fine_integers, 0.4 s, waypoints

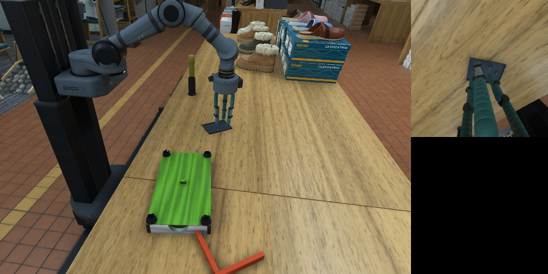R 648 -17 44, 0 0 -100, -2 -100 0, 42. Base. Camera 695 -981 610, -10 82 -57, 99 14 2
64791,-1683,4419,31414,-269,-7,4176,0,0,0

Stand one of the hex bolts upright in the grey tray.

64859,-1330,3418,31431,-56,-31,4176,1,-4,-1
